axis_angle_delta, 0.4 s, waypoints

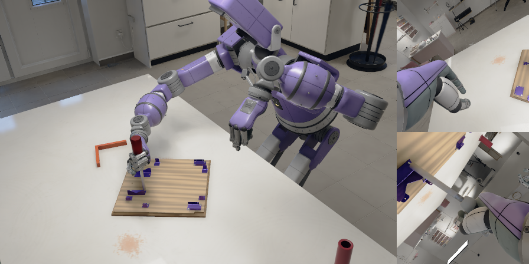R 722 33 157, 93 37 -4, -37 93 -4, 0, tips 35 64 102, 20 41 64, 5 40 64, -10 37 58. L 471 331 319, 0 0 -100, -97 -25 0, 5, tips 15 -32 124, 15 -62 125, 7 -44 74, -10 -41 66. Base. Camera 1051 1084 983, -42 -72 -55, -84 54 -6

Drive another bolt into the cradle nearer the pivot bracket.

right position: -0.3 -0.3 0.1; rotation: 0.06 -0.99 -0.11 0.5; thumb: 0.0 0.0 0.0; index: 0.1 0.7 -0.6; middle: 0.0 0.8 -0.4; ring: 0.0 0.1 -0.2
left position: 0.0 0.0 0.0; rotation: 0.51 -0.23 0.83 0.4; gripper: 0.6; thumb: 0.0 0.1 0.0; middle: 0.0 0.0 0.0; ring: 0.0 0.0 0.0
base: 0.0 0.0 0.0
